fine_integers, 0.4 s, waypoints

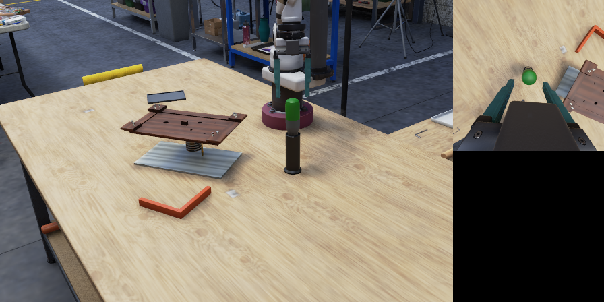R 196 269 222, 12 17 -98, 80 -59 -1, 62. Camera 957 1205 667, -45 -77 -45, -84 53 -6
19566,26867,22198,-27061,-13647,-2751,6206

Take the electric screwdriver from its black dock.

20699,28143,14292,-27060,-13648,-2746,6206
